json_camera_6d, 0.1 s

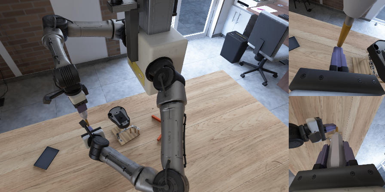R -277 43 750, -1 66 75, -62 -59 51, 34. L -270 174 868, -47 -26 84, 85 -37 37, 0. Base. Camera 1701, 2 -68 -73
{"right": {"position": [-0.277, 0.043, 0.750], "rotation": [-0.785, 0.455, -0.419, -0.619, -0.594, 0.514], "gripper": 0.034}, "left": {"position": [-0.270, 0.174, 0.868], "rotation": [-0.215, -0.891, -0.399, 0.854, -0.369, 0.365], "gripper": 0.000}, "base": [0.000, 0.000, 0.000]}

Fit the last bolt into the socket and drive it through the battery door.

{"right": {"position": [-0.277, 0.043, 0.749], "rotation": [-0.785, 0.455, -0.419, -0.619, -0.593, 0.515], "gripper": 0.000}, "left": {"position": [-0.266, 0.182, 0.867], "rotation": [-0.207, -0.886, -0.414, 0.854, -0.370, 0.365], "gripper": 0.014}, "base": [0.000, 0.000, 0.000]}
